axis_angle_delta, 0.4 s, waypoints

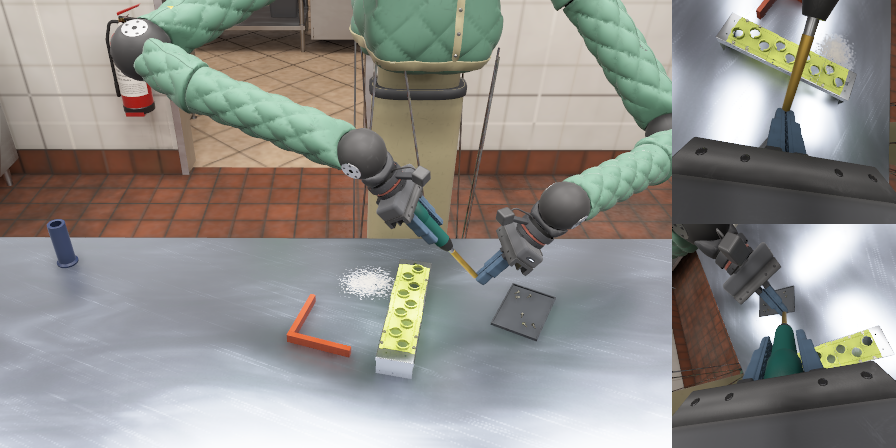R 681 -55 232, 0 66 -75, 90 -32 -28, 34. L 680 54 118, 1 -61 -79, -100 0 0, 1. Base. Camera 1617 -223 877, -83 -1 -56, -1 100 0

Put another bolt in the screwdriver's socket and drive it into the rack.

right position: -0.1 -0.1 0.2; rotation: 0.01 -0.67 0.75 18.7; gripper: 0.0
left position: 0.0 -0.1 0.2; rotation: -0.99 -0.13 -0.08 0.6; gripper: 0.0
base: 0.0 0.0 0.0
